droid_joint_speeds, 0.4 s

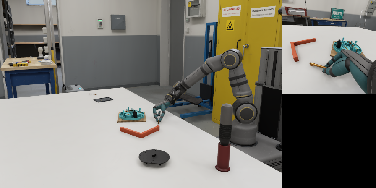R joints 32 10 -20 121 74 48 -57, 423 -208 11, 33 55 -77, 84 -54 -3, 0, tips 14 32 105, 14 46 106, 6 37 54. Torso joints 310. Base. Camera 998 905 448, -38 -89 -23, -92 40 -1

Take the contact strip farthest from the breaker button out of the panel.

[0.00, 0.00, 0.00, 0.00, 0.00, 0.00, 0.00, 0.87, -0.002, -0.020, 0.000, -0.004, 0.024, -0.003, 0.000, -0.003, 0.015, 0.000, 0.000, 0.000, 0.000]
